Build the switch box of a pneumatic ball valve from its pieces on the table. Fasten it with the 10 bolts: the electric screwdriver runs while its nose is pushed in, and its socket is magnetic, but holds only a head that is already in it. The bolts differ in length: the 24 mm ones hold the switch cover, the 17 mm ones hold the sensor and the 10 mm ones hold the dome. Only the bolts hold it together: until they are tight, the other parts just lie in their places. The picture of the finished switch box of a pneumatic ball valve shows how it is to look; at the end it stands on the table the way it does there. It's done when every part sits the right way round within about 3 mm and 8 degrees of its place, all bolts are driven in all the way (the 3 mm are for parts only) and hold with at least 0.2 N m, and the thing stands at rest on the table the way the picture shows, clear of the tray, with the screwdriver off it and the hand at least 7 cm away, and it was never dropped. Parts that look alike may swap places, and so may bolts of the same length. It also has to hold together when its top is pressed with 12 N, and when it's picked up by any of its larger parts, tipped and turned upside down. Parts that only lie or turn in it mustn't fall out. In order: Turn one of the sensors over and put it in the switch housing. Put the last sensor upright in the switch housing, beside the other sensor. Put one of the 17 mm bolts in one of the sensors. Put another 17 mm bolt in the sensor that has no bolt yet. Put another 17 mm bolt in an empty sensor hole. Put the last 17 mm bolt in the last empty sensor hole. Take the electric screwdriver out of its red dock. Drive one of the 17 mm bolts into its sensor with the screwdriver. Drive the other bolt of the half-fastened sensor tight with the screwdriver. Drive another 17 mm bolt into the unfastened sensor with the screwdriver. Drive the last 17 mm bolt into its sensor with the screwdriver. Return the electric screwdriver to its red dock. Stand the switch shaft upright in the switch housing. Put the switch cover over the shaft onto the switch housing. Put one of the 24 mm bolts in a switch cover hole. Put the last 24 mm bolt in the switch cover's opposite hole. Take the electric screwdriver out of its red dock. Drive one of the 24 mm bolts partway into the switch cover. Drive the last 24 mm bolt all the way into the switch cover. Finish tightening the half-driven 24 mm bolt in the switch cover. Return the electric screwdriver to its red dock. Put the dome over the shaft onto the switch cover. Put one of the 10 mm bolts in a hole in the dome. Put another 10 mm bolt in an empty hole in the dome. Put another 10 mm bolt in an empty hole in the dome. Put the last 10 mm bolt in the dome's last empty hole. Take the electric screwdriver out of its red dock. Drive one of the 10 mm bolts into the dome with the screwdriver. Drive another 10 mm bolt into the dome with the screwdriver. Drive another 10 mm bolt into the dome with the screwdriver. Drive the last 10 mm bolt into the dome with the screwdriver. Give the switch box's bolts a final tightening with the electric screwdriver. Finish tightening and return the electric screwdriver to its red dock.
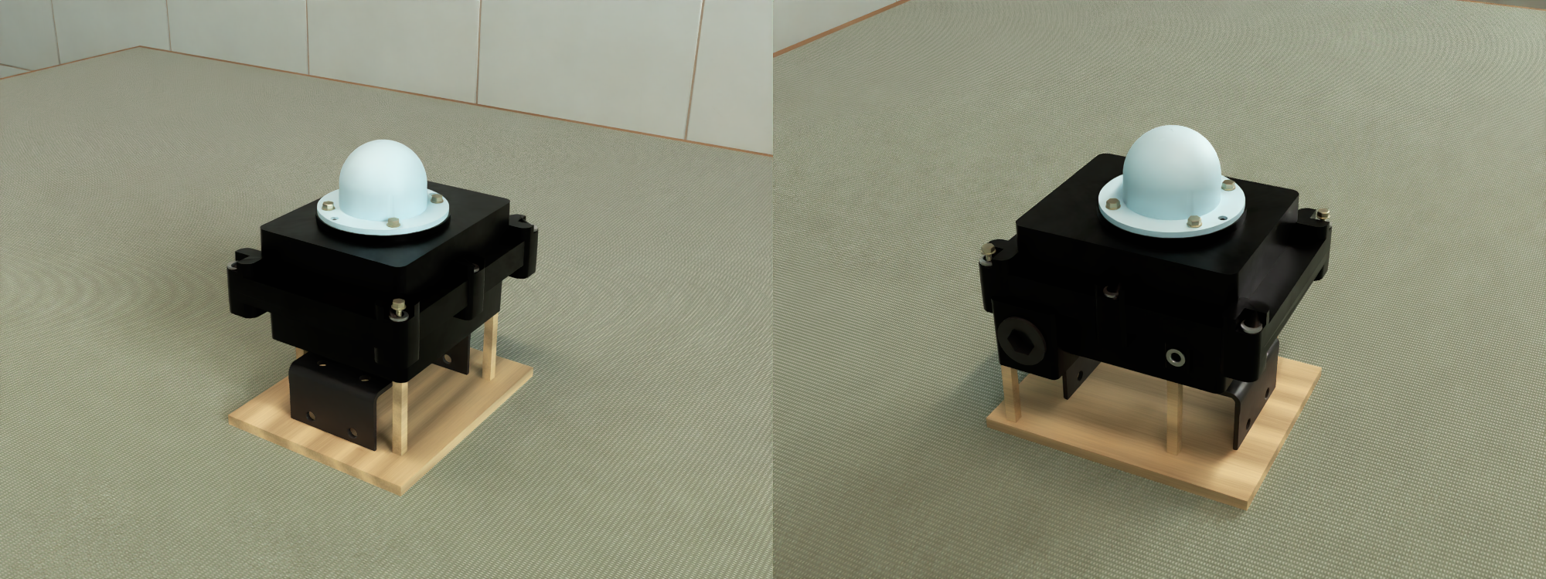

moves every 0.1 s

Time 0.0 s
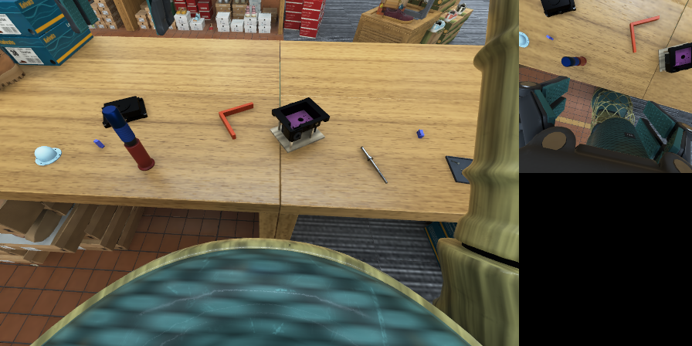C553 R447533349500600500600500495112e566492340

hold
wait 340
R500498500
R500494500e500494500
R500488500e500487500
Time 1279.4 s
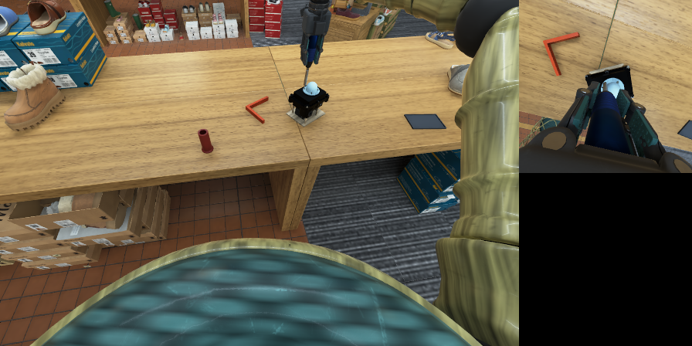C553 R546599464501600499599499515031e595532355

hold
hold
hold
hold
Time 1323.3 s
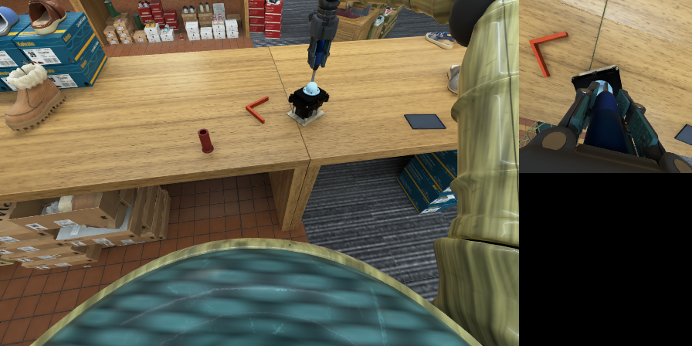C553 R554604469500600500599500515031e590528356

Re448460497
hold
hold
hold
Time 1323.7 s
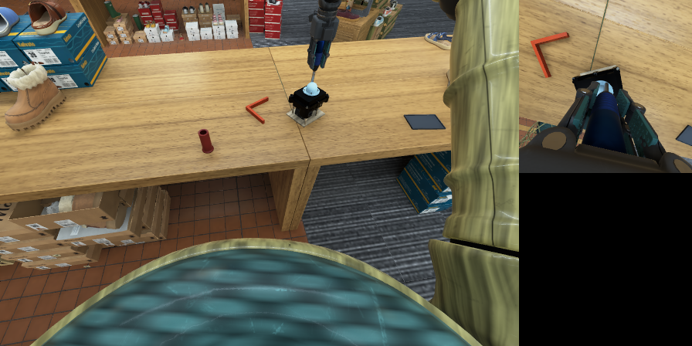C553 R555604469500600500599500515031e579518355

hold
hold
hold
hold
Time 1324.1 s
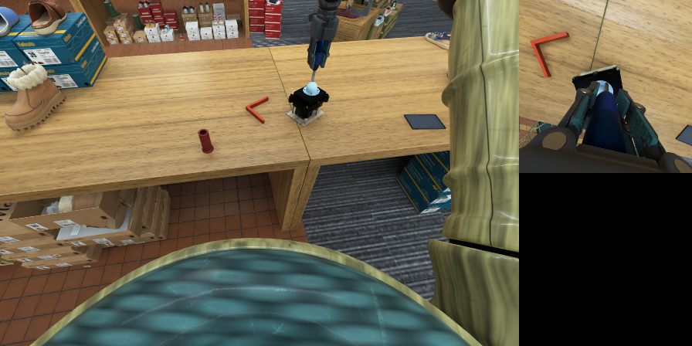C553 R554604469499600500599501515031e578517355

hold
hold
hold
hold
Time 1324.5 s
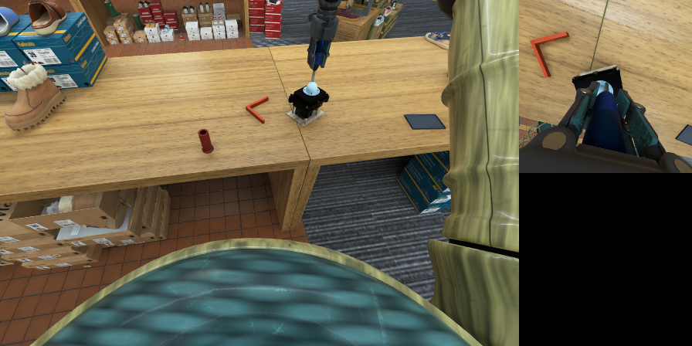C553 R554604469500600500599501515031e578518355

hold
hold
hold
hold
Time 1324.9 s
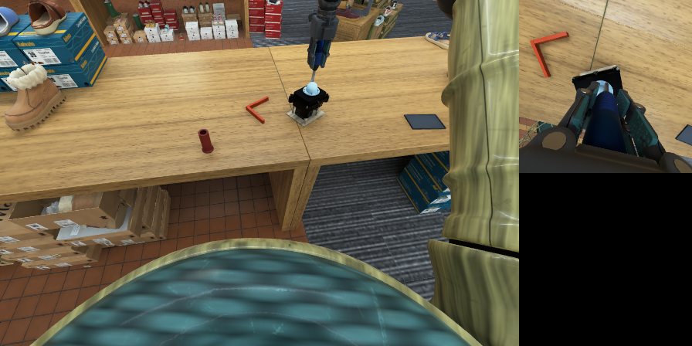C553 R554604469500600500599501515031e578518355

hold
hold
hold
hold
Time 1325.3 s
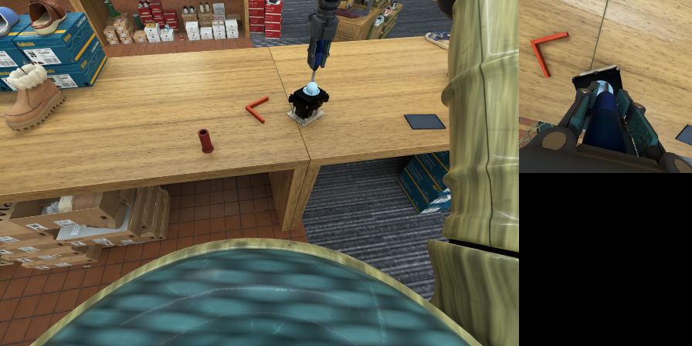C553 R554604469500600500599501515031e578518355

hold
hold
hold
hold
hold
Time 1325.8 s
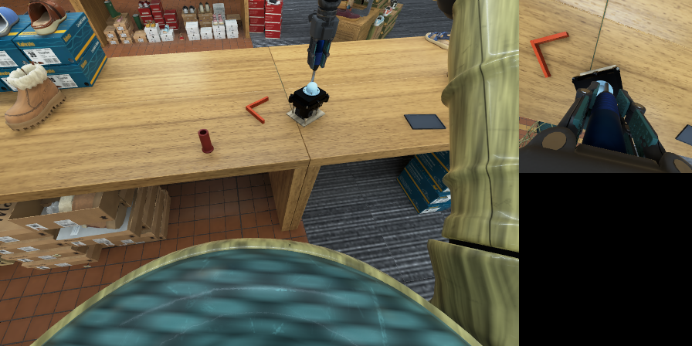C553 R554604469500600500599500515031e578518355

R501505500
R501500500
R501495500
R501491499
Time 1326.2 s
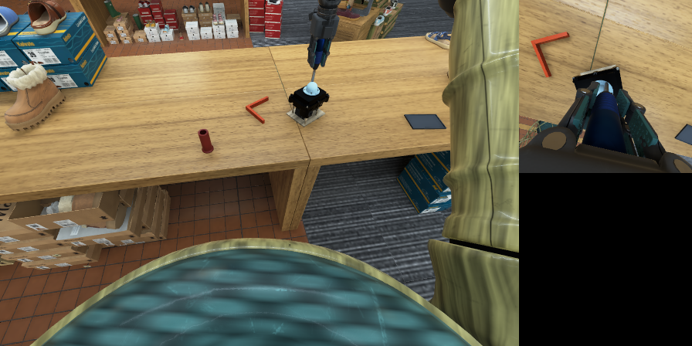C553 R554603469499600499599501515031e578517354

R501486499500501499500
R502477498500505499500
R501475497500512499500
R502480496500521500500
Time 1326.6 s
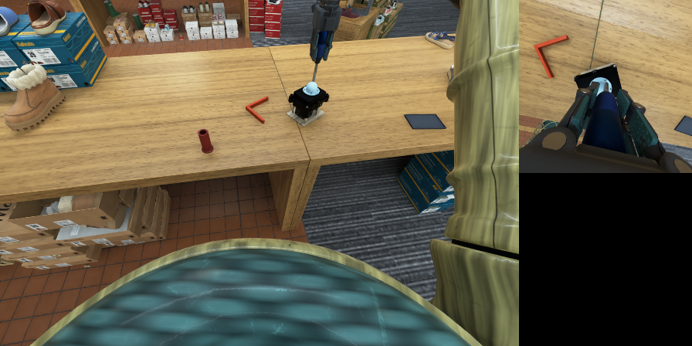C553 R555596468501600499600499506031e576513353

R505486494500528500500
R509492492500531500500
R510494491500531500500
R511497490500531500500
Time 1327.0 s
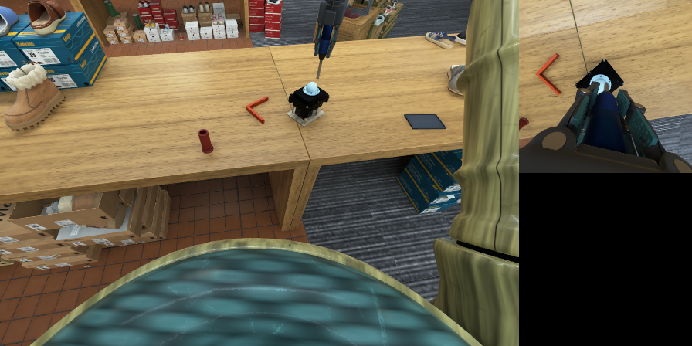C553 R558592465500600499593500463031e576507349

R510499491500531500500e502489493
R508505492499530500500
R505509494499526500500
R502512497500517500500
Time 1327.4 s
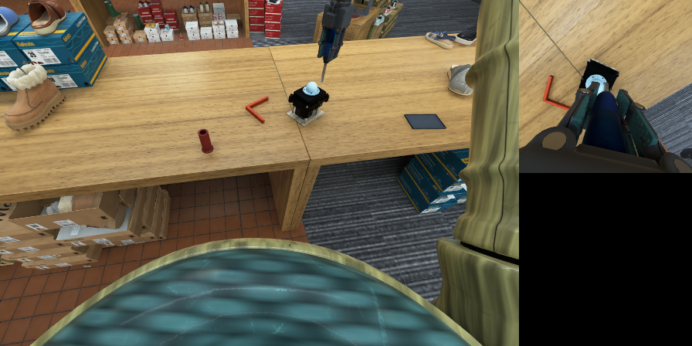C553 R562595462500600499568499427031e575503347

R500511499501508499500
R500507499
R500501499500501500500
hold
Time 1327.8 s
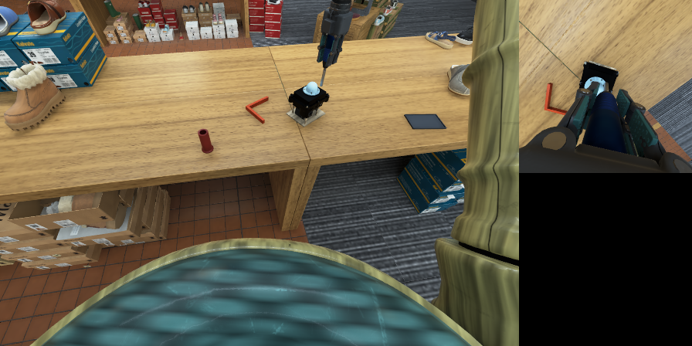C553 R562598461500600499562499422031e574504347

hold
hold
hold
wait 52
R499500499
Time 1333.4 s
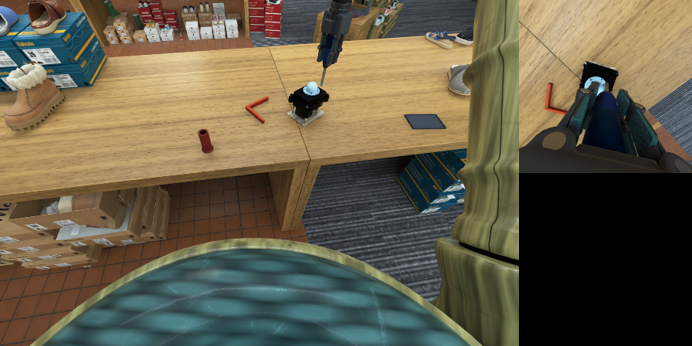C553 R562598461500600499562499422031e574504348

R498501498501500501500
R497502497
R497502497501500501500
R497503498500500501500
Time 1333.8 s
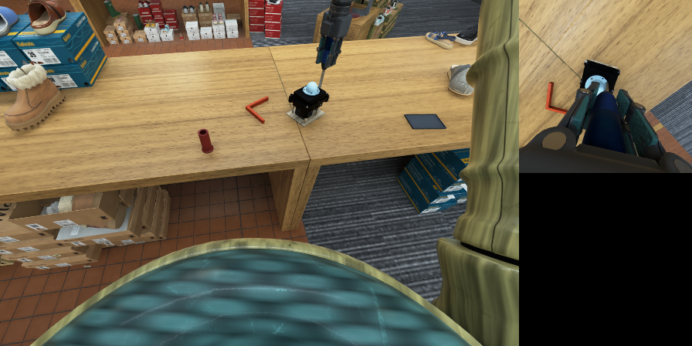C553 R561599461499600500562501422031e575503347

R498503499500500501500
R499503499
R499502499
R500501500
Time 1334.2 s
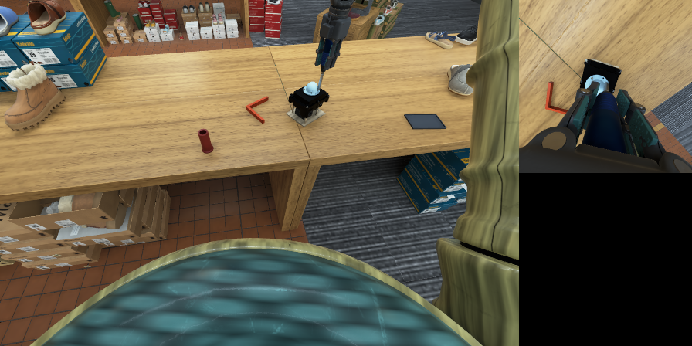C553 R561601460498600500562502422031e575503347

R500501500
hold
hold
hold
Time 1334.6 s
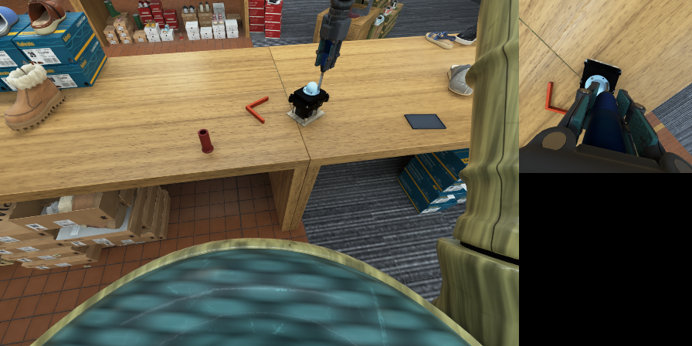C553 R561602460498600501562502422031e575503347

hold
hold
R499498500
hold
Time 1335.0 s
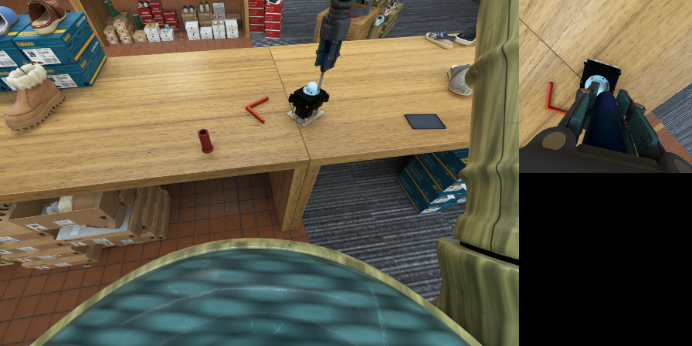C553 R561602460498600500562502422031e575504347

hold
hold
hold
R499499500
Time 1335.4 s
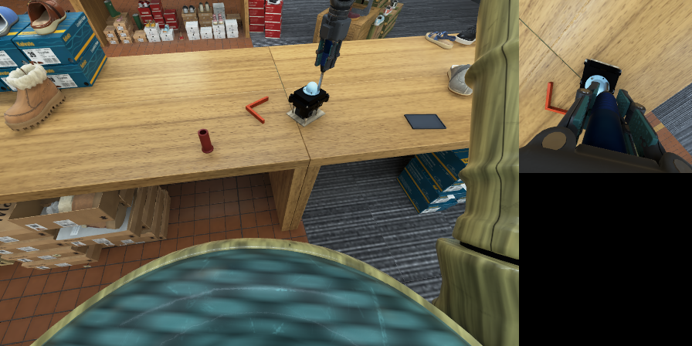C553 R561602460498600500562502422031e575503347

R499500500
hold
R500500500
R501500501
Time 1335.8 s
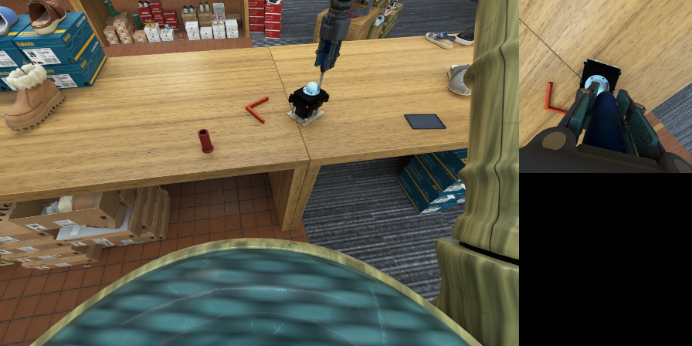C553 R561602461498600500562501422031e575504348

hold
R501500501
R501500501
R501499501
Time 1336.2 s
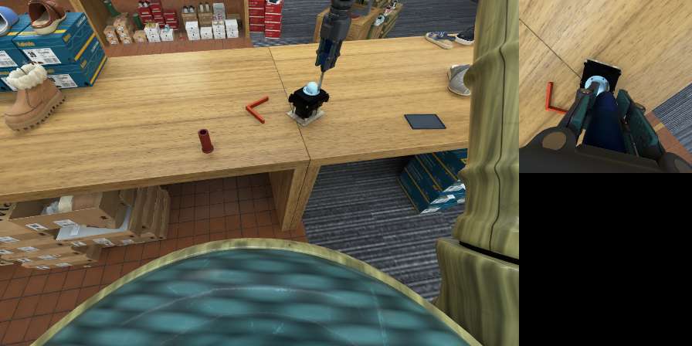C553 R561602461497600500562502422031e576504348

hold
R500500500
hold
R499499499
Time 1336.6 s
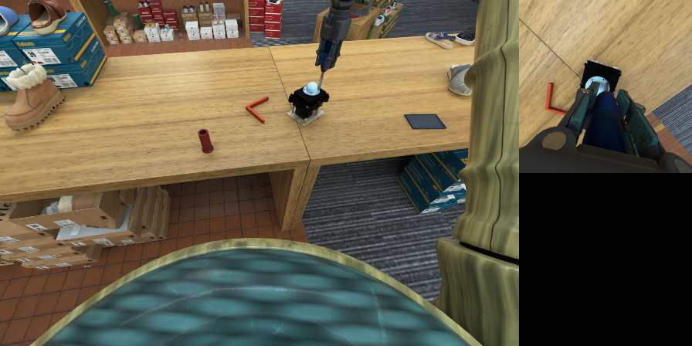C553 R561602461498600501562502422031e576504348

R498499498
hold
hold
hold
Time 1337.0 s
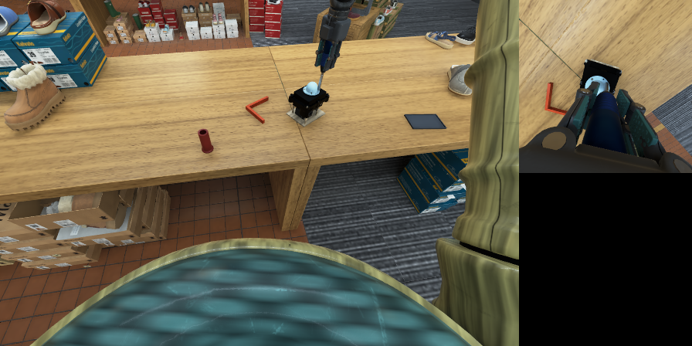C553 R561602461498600501562502422031e575504347

hold
hold
hold
hold
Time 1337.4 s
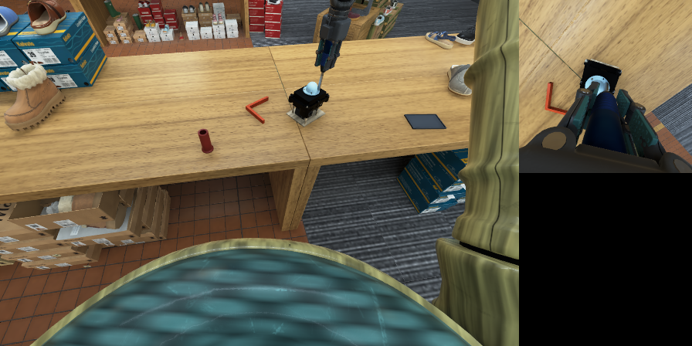C553 R561602461498600500562502422031e575504347

R500499500
R500501500
R499504500
R499506499
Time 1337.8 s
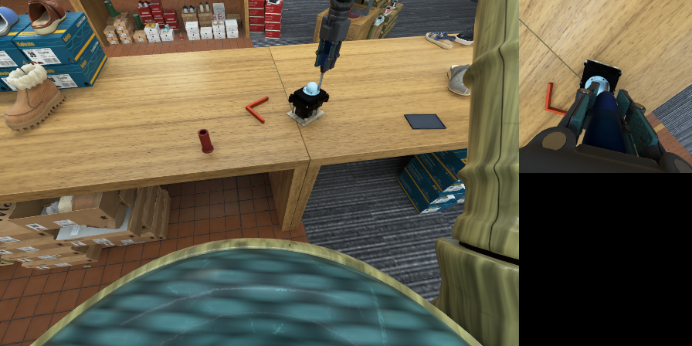C553 R561603461498600501562502422031e575504348

R499507499
R500506500
hold
R500506500
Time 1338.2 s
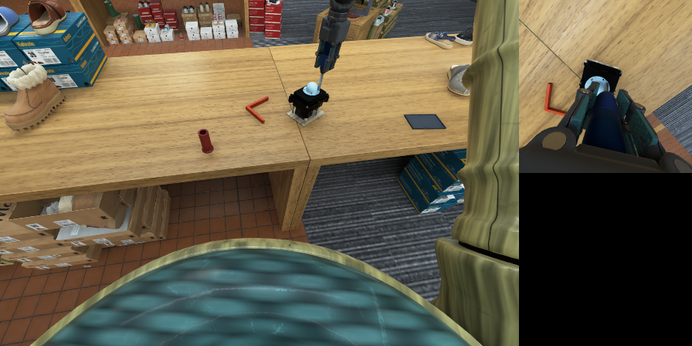C553 R561603461498600501562502422031e575504348

hold
R499506499
hold
R500507500
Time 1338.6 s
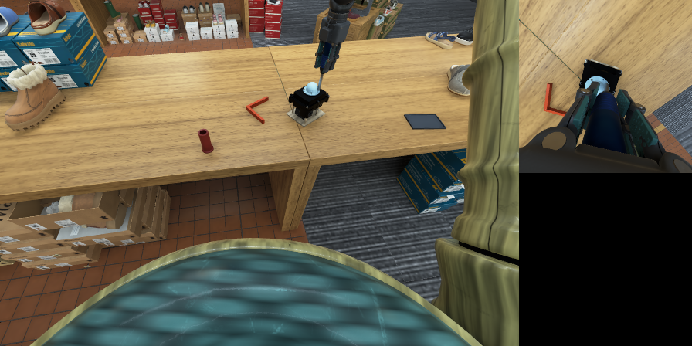C553 R561603461498600501562502422031e575504348

hold
hold
hold
R499507499
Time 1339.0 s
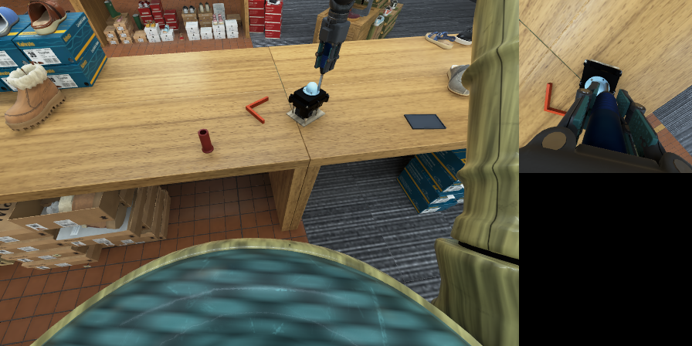C553 R561604461498600501562502422031e575505348

hold
R499507500
R500507500
hold
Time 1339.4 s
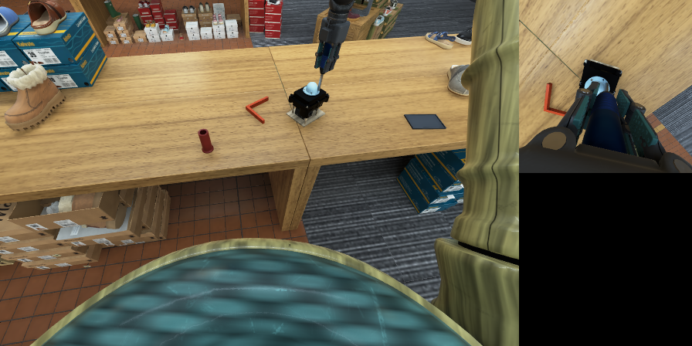C553 R561604461498600501562502422031e575505348

hold
R499507500
hold
hold
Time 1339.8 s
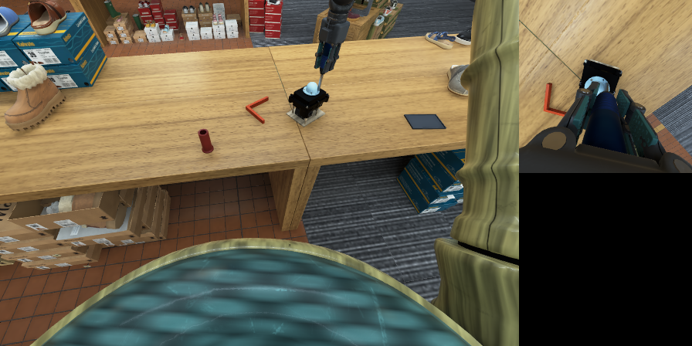C553 R561604461498600501562502422031e575505349

R500507499
hold
R500507500
hold
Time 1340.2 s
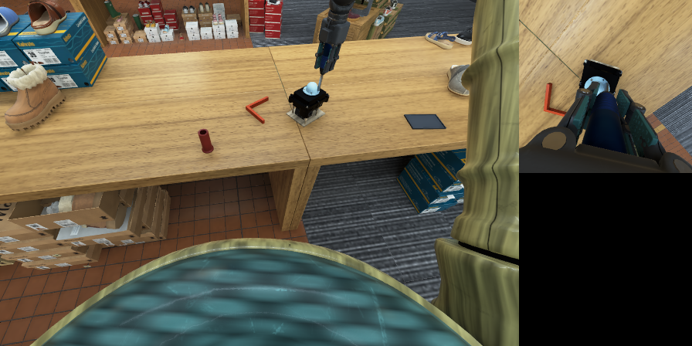C553 R561604461498600501562502422031e575505348

R499508500
hold
hold
hold
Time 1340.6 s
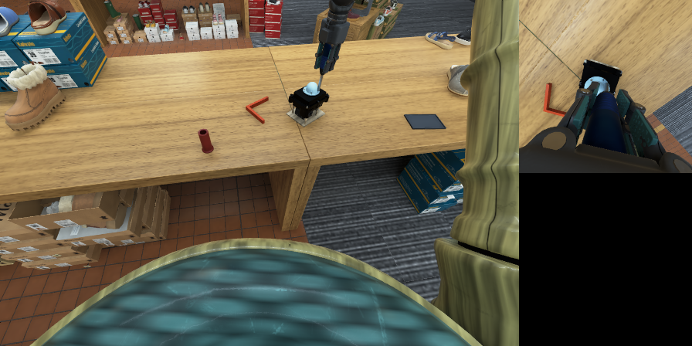C553 R561604461498600501562502422031e575505349

hold
hold
hold
hold
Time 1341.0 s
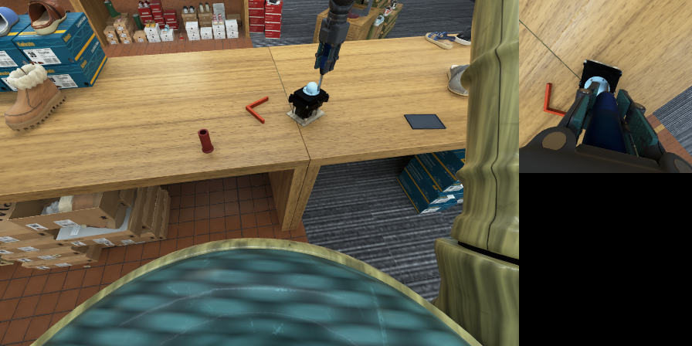C553 R561604461498600501562502422031e575505349

hold
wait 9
Re484498502
hold
hold
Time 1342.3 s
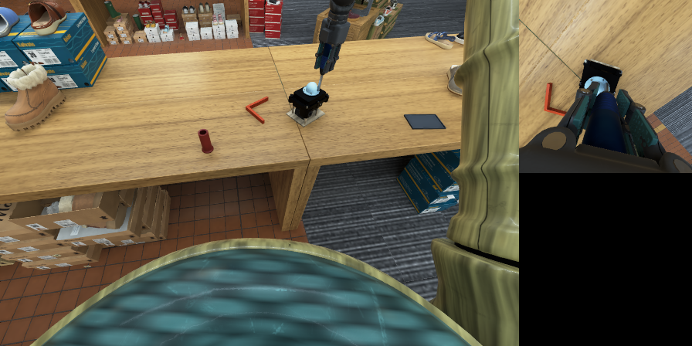C553 R561604461498600501562502422031e571504349

hold
hold
hold
hold
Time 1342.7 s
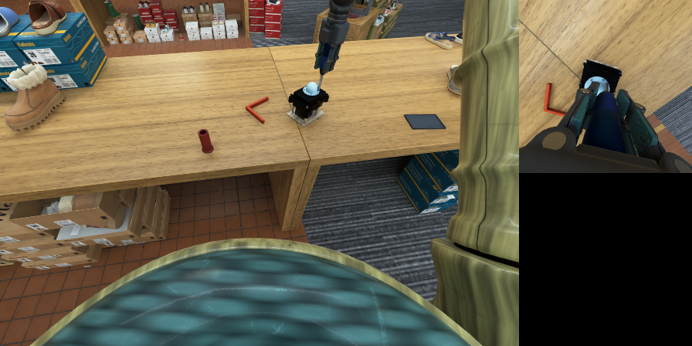C553 R561604461498600501562502422031e571504349

hold
hold
hold
hold
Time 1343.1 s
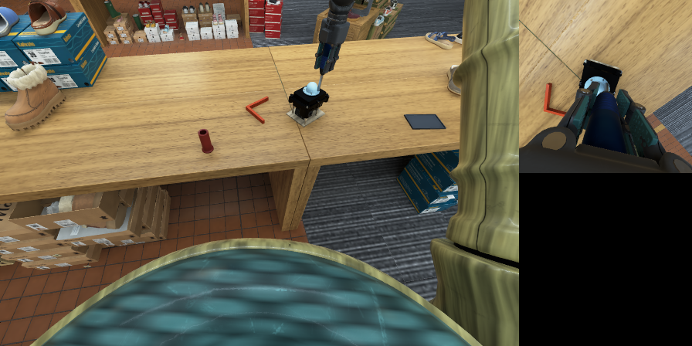C553 R561604461498600501562502422031e571504349

hold
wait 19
R500505500
R500500500
R500494500
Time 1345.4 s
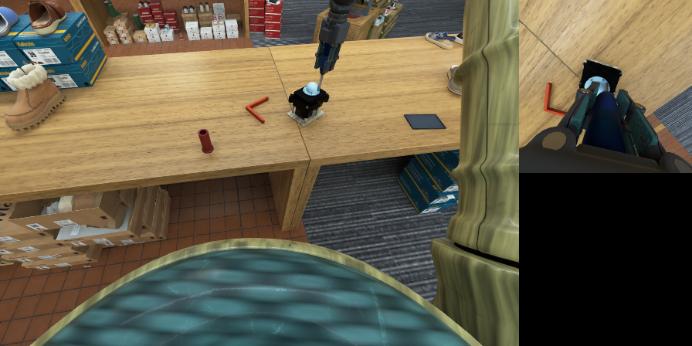C553 R561604461498600501562502422031e571504348

R500490499
R500484499500502500500
R499477498500507500500
R496478497500515500500
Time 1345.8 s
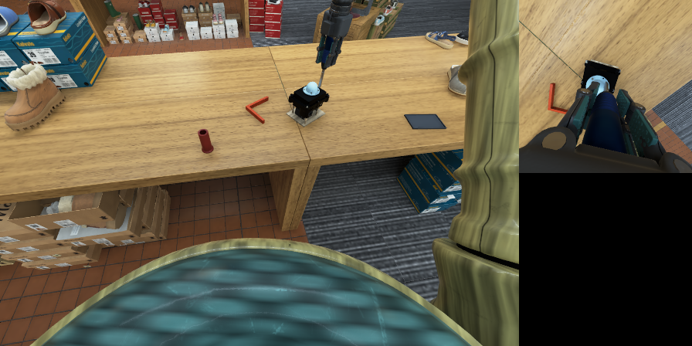C553 R561598461498600501558502419031e570501347

R494483495500523500500
R493488493500529500500
R492492490500531500500
R490495489500531499500
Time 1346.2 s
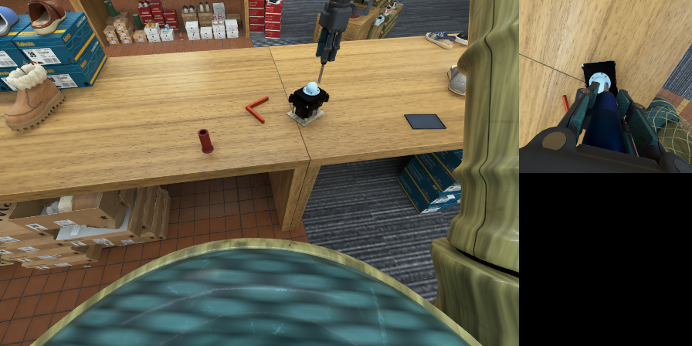C553 R558593458498600502522502402031e563495343

R490498490499531499500
R491502492499531500500
R494507493500529500500e484497498
R497512495500523500500
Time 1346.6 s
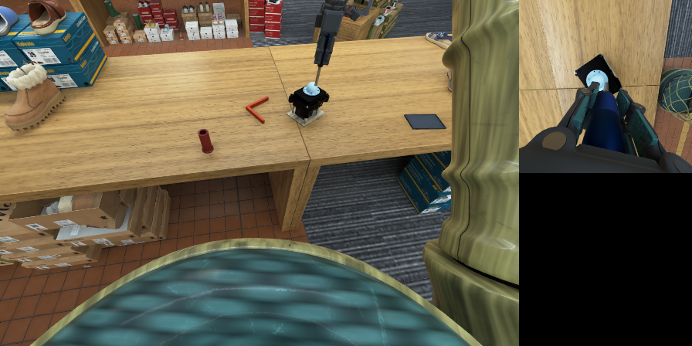C553 R555594454499600502476501403031e554492341

R498513497500514500500
R499511498500506500500
R499505499
hold
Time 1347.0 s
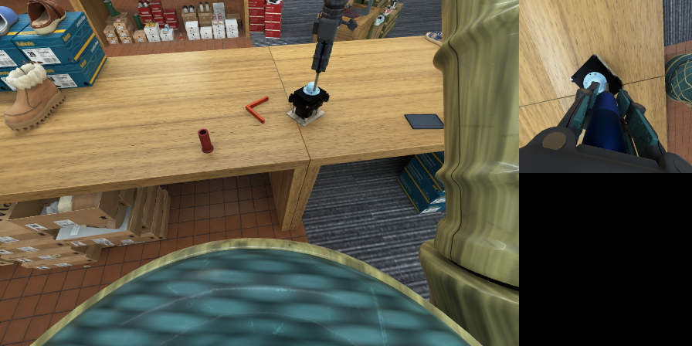C553 R554599453499600502464501407031e552492342

hold
hold
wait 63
R499499500
R498500501
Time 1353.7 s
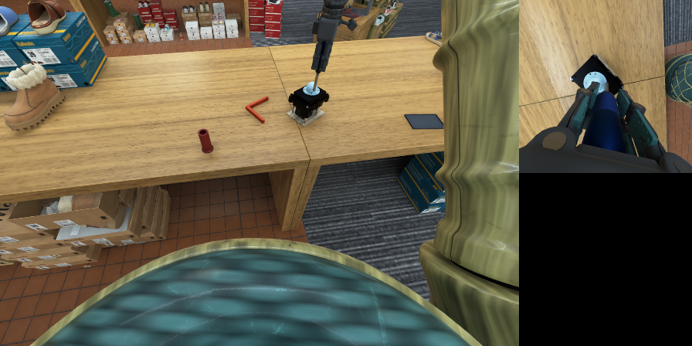C553 R554599453499600502464502407031e552493342

R496501502
R495501502
R496501502
R498501501
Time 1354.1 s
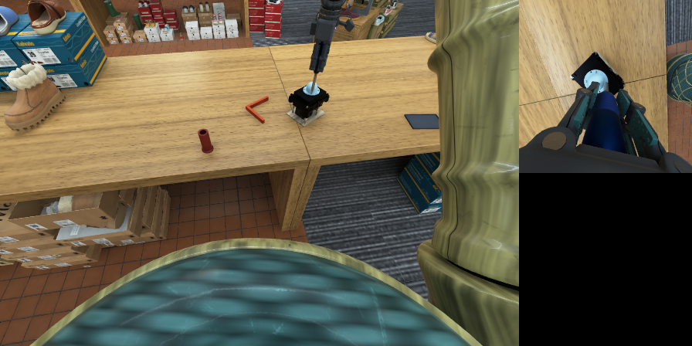C553 R553600454500600502464501407031e551494343

R499502500
R500502499
R500501499
R500500499
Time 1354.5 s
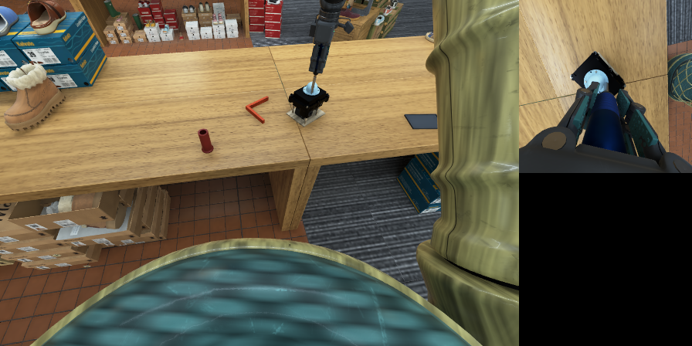C553 R552601454499600502464502407031e551494343

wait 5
R499499500
hold
R499500500
hold
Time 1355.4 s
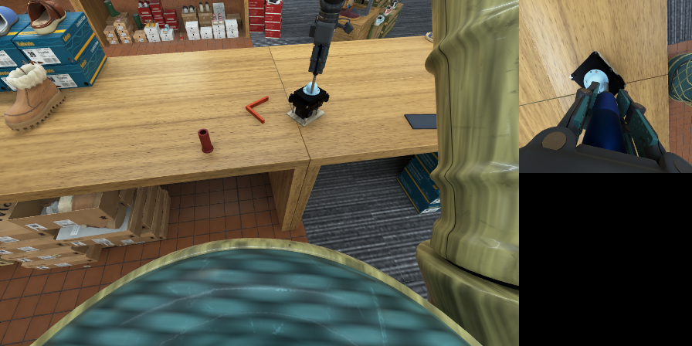C553 R552601454500600502464502407031e551495343

R500500499
R501500499
hold
R501499499
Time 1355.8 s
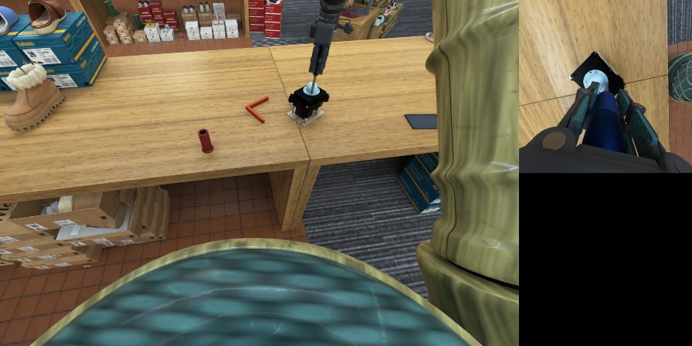C553 R553602454499600502464502407031e551494343

R501499499
R501499498
hold
hold
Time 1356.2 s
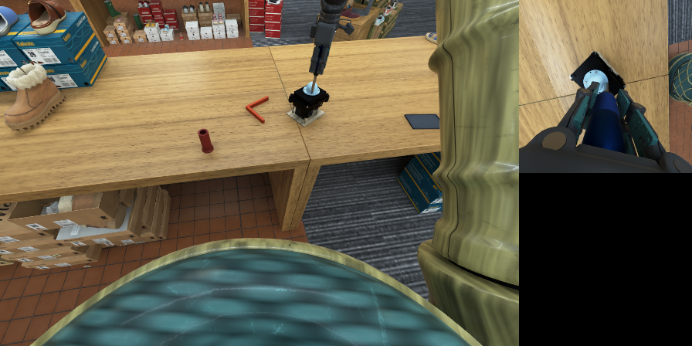C553 R553602454499600503464502407031e551494343

hold
R500500500
R499500501
R498499501
hold
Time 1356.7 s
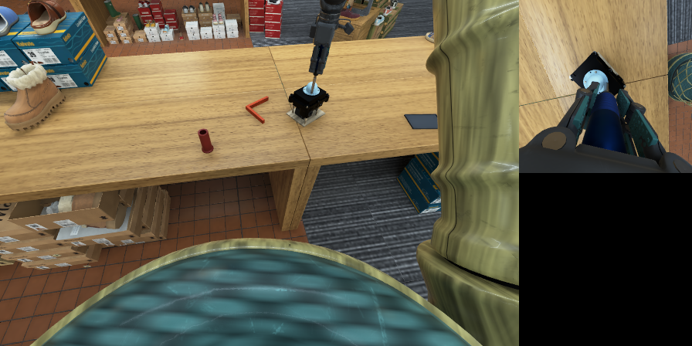C553 R552602454499600502464501407031e551495343

R500499500
hold
hold
hold
